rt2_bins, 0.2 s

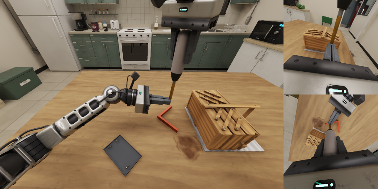R 423 -102 389, 10 -9 -99, 71 71 1, 35. L 422 -90 220, 0 -99 -12, -100 0 0, 1. Base. Camera 126 2 486, 78 2 -62, 2 -100 0

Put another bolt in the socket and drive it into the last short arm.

0 128 128 128 128 128 128 195 128 128 126 128 128 128 254 128 128 128
